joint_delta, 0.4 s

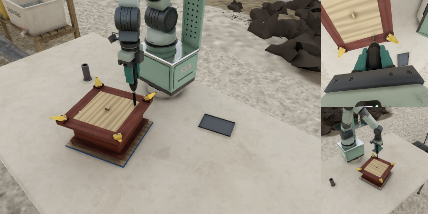R joints -2 16 27 122 -11 44 -68, 338 137 1050, 0 0 -100, -97 -26 0, 32. Camera 862 762 1583, -56 -52 -64, -68 73 0

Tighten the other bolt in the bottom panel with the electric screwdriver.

R499512494512490477504468
